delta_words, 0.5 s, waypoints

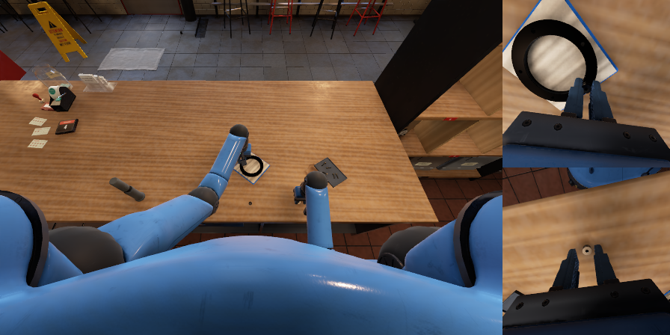R 227 811 256, 0 100 0, -100 0 0, 28. L -48 811 470, 0 100 0, -100 0 0, 15. Base. Head 0 62. Camera 846, 0 88 47, 100 0 0

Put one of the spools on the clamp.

R right 0 L right 0 open 11 B500500500 E500500
